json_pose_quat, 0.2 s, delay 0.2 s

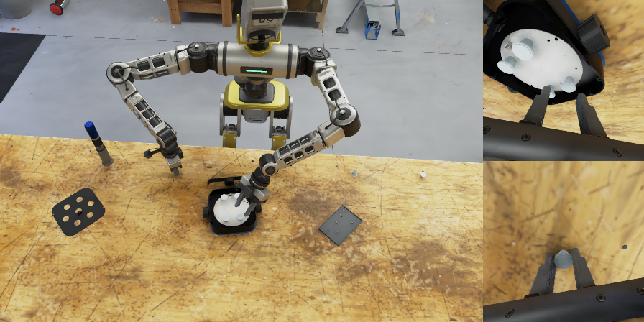R 331 -316 20, 0 0 -100, -87 -50 0, 25. L 524 -21 82, 37 -40 -84, 68 73 -4, 40. Base. Camera 1158 27 1245, -59 -5 -81, -8 100 0
{"right": {"position": [0.331, -0.316, 0.020], "rotation": [0.000, 0.866, -0.501, -0.001], "gripper": 0.025}, "left": {"position": [0.524, -0.021, 0.082], "rotation": [0.257, 0.347, 0.893, -0.124], "gripper": 0.040}, "base": [0.000, 0.000, 0.000]}

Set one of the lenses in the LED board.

{"right": {"rotation": [-0.001, 0.866, -0.500, -0.001], "gripper": 0.000}, "left": {"position": [0.478, 0.025, 0.099], "rotation": [0.265, 0.200, 0.935, -0.128]}}
